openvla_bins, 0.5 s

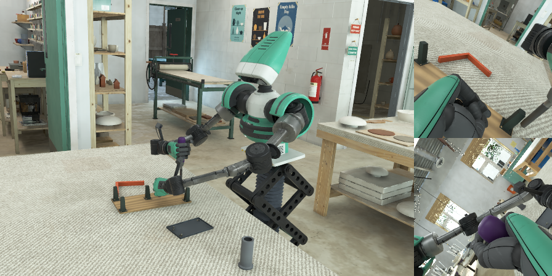R -50 32 1685, 100 -6 -4, -3 16 -99, 0, tips 35 63 103, 20 35 71, 5 36 68, -9 33 63, -22 31 59. L -167 210 1660, 22 29 93, 96 11 -27, 0, tips 21 -44 81, 17 -47 124, 6 -43 74, -10 -40 66, -22 -39 60. Base. Camera 686, 5 -97 -25

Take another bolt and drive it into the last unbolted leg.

126 147 133 128 128 128 0 128 128 128 128 128 129 128 128 128 128 128 128 128 128 128 128 128 128 128 128 128 0 128 128 128 128 128 128 128 128 128 128 128 128 128 128 128 128 128 128
